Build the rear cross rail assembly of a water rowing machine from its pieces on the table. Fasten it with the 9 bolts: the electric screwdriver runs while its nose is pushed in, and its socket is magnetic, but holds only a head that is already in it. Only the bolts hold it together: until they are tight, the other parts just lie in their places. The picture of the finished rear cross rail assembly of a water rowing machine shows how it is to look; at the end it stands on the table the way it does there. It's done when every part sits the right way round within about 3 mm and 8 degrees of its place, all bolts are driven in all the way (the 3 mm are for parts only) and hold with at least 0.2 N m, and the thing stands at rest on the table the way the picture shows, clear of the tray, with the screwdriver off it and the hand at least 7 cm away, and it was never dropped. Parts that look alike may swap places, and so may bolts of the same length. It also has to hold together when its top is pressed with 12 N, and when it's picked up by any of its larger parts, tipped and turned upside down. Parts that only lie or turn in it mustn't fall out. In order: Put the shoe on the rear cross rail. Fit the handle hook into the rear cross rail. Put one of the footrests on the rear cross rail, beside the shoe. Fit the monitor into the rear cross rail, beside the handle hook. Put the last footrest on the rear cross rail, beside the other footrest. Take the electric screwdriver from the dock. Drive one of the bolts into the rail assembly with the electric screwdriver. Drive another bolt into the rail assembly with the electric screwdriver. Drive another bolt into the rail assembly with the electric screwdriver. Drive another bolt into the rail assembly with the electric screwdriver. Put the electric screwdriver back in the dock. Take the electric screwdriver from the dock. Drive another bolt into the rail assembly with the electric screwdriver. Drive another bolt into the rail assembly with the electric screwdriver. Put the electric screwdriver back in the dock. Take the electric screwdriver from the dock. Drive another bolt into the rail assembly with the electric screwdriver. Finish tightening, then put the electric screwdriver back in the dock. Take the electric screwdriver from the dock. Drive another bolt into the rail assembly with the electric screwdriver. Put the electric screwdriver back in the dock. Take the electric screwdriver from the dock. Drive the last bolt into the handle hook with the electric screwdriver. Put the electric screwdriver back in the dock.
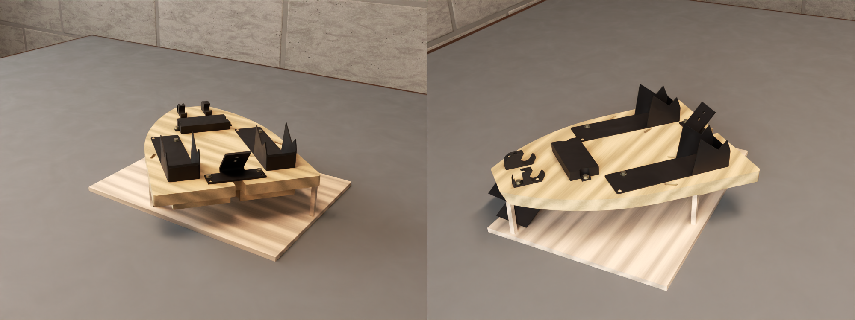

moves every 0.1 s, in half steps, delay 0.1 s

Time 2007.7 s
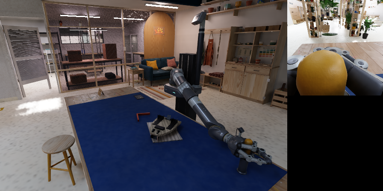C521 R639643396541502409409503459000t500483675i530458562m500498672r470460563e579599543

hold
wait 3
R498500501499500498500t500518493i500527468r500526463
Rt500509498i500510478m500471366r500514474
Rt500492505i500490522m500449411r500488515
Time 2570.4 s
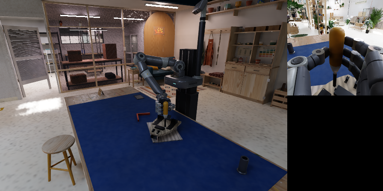C521 R536623503501500400400501499028t500476674i530527678m500527678r470528678e488547614

R497506503
hold
hold
hold
R500498500498500501500
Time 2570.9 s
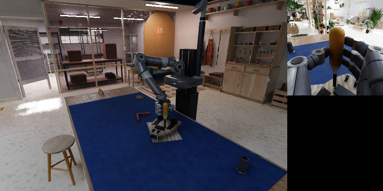C521 R536625503501500400400501499028t500476674i530527678m500527678r470528678e488548614

hold
hold
hold
hold
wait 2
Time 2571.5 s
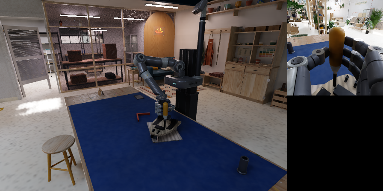C521 R536625503501499400400501499028t500476674i530527678m500527678r470528678e487549614

hold
hold
hold
hold
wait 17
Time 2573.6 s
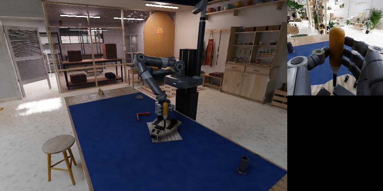C521 R536625503501499400400501499028t500476674i530527678m500527678r470528678e487549614

hold
hold
hold
hold
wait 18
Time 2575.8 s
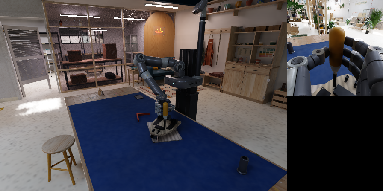C521 R536625503501499400400501499028t500476674i530527678m500527678r470528678e487549614

hold
hold
hold
hold
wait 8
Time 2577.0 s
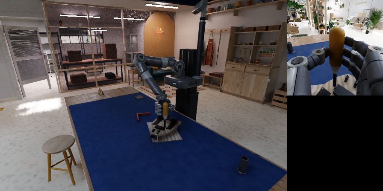C521 R536625503501499400400501499028t500476674i530527678m500527678r470528678e487549614

hold
hold
hold
hold
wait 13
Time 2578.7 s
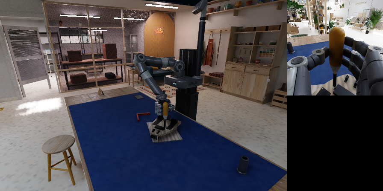C521 R536625503501499400400501499028t500476674i530527678m500527678r470528678e487549614

hold
hold
hold
hold
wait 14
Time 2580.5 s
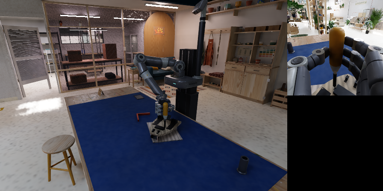C521 R536625503501499400400501499028t500476674i530527678m500527678r470528678e487549614

hold
hold
Rr500486496
hold
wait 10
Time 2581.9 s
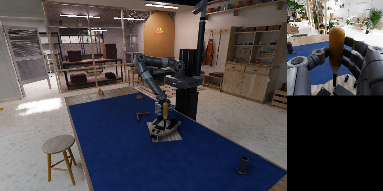C521 R536625503501499400400501499028t500476674i530527678m500527678r470528678e487549614

hold
hold
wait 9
R500502503
R498504504
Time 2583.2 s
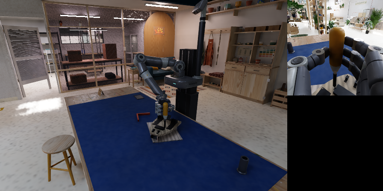C521 R536625503501499400400501499028t500476674i530527678m500527678r470528678e487549614

R498504504
R498504501
hold
R499502498
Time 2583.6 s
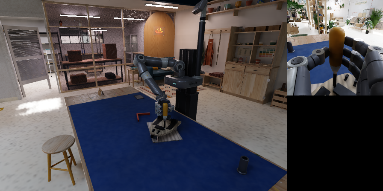C521 R536626503501499400400501499028t500476674i530527678m500527678r470528678e487550614

R497502500
R498502501
hold
hold
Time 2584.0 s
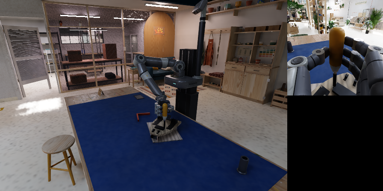C521 R535626503501499400400501499028t500476674i530527678m500527678r470528678e487550614

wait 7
R500502500
R502506499
R500508500
hold
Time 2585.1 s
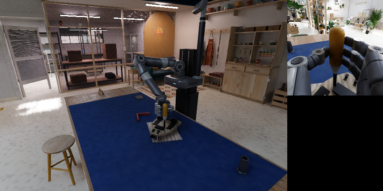C521 R535627503501499400400501499028t500476674i530527678m500527678r470528678e487551614

R500506500
R500502500
R501504502
R500506500
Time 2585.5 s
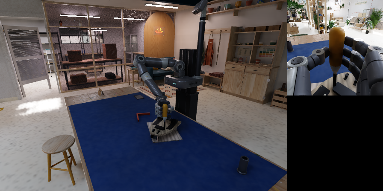C521 R535628503501499400400501499028t500476674i530527678m500527678r470528678e487552614

R500506500
R500506500
R500508500
hold
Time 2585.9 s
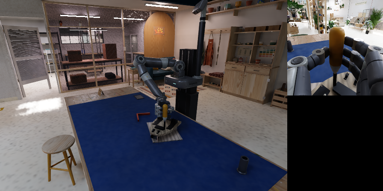C521 R536628503501499400400501499028t500476674i530527678m500527678r470528678e487552614

hold
R498506501
hold
hold
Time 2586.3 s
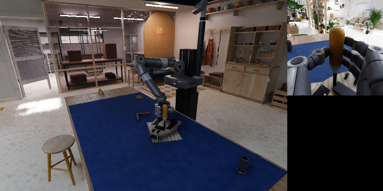C521 R535629503501499400400501499028t500476674i530527678m500527678r470528678e487553614

R500506500
hold
Re531458433
hold
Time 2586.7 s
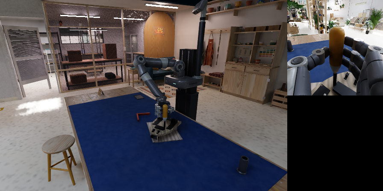C521 R535629504501498400400501499028t500476674i530527678m500527678r470528678e489549608

Ri500486496
hold
hold
R502506499
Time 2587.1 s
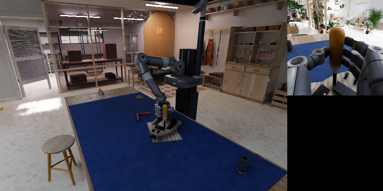C521 R535629503501499400400501499028t500476674i530527678m500527678r470528678e491547605

R500508500
Rt500523490
hold
hold
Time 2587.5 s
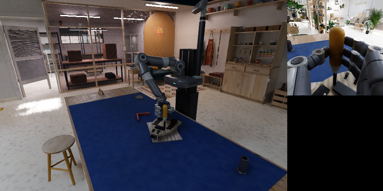C521 R536629503501499400400501499028t500476674i530527678m500527678r470528678e491547605

R498506501
hold
R500508500
hold
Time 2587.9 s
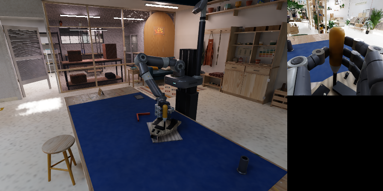C521 R536629503501499400400501499028t500476674i530527678m500527678r470528678e491548605

hold
hold
hold
hold
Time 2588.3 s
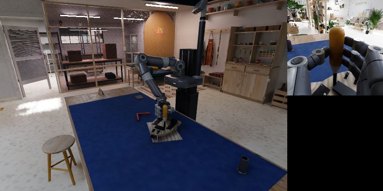C521 R536629503501499400400501499028t500476674i530527678m500527678r470528678e491548605

hold
hold
hold
hold
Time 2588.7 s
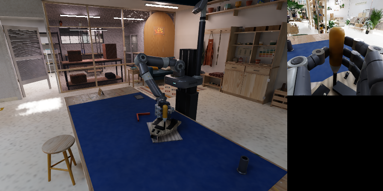C521 R536630503501499400400501499028t500476674i530527678m500527678r470528678e491548605

R500508500
hold
R498506501
Rt500522491i500485495m500485495r500485495
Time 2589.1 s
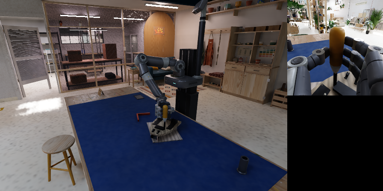C521 R536630503502499400400500498028t500477673i530528679m500528679r470529679e491548605

Rr500484495
hold
R498508501
hold
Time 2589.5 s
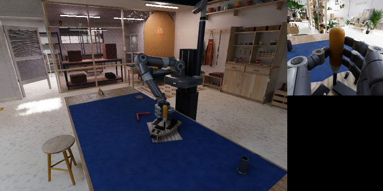C521 R535630503501498400400501499028t500476674i530527679m500527678r470528678e491548605

hold
hold
hold
hold
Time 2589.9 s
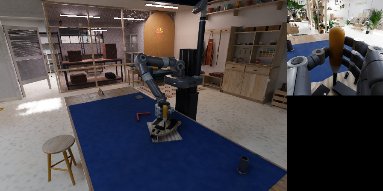C521 R535630503501498400400501499028t500476674i530527679m500527678r470528678e491548605

hold
hold
hold
hold
